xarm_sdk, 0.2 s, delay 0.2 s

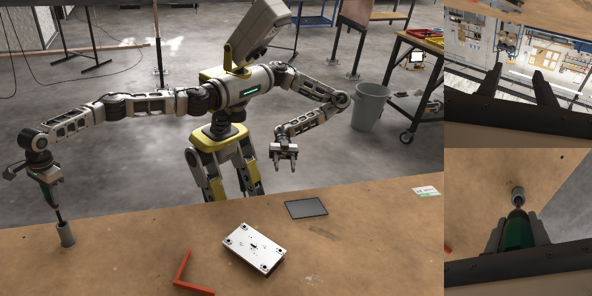R 38 -777 210, 1 -3 -100, -96 -29 0, 35. L 363 -43 160, 70 -70 -12, 71 71 0, 50. Base. Camera 944 -883 925, -62 55 -57, 65 76 2
right.set_servo_cartesian([37.9, -776.9, 210.3, 180.0, -1.7, -73.0])
right.set_gripper_position(267)
left.set_servo_cartesian([362.5, -43.2, 160.1, 178.6, 83.3, 133.6])
left.set_gripper_position(388)
base.move(0.0, 0.0, 0.0)

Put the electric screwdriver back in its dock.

right.set_servo_cartesian([38.7, -776.4, 154.9, 180.0, -1.7, -73.0])
right.set_gripper_position(193)
left.set_servo_cartesian([362.6, -43.0, 160.3, 178.8, 83.4, 133.8])
